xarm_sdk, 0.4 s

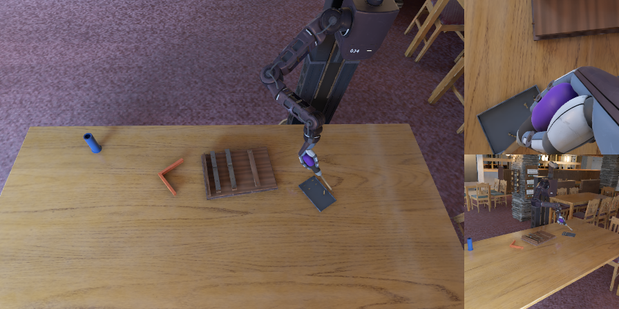R 544 -231 138, 65 49 -58, -19 -64 -75, 21, tips 12 22 105, 20 54 104, 6 57 104, -8 36 47, -18 35 43. Base. Camera 1117 -612 1180, -52 4 -85, 4 100 2
arm.set_servo_cartesian([543.6, -231.3, 137.7, -127.7, -19.0, -39.3])
arm.set_gripper_position(224)
arm.move_thumb(12.2, 21.6, 104.7)
arm.move_index(19.7, 53.6, 104.5)
arm.move_middle(5.7, 57.3, 104.2)
arm.move_ring(-8.2, 36.2, 46.9)
arm.move_little(-18.4, 35.3, 42.7)
base.move(0.0, 0.0, 0.0)

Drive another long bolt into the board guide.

arm.set_servo_cartesian([546.4, -226.5, 152.2, -133.6, -32.0, -24.7])
arm.set_gripper_position(69)
arm.move_thumb(13.3, 38.5, 100.3)
arm.move_index(17.9, 47.7, 102.7)
arm.move_middle(5.3, 45.1, 99.3)
arm.move_ring(-8.3, 35.6, 47.2)
arm.move_little(-17.9, 34.5, 42.6)
base.move(-0.1, 0.2, 0.0)
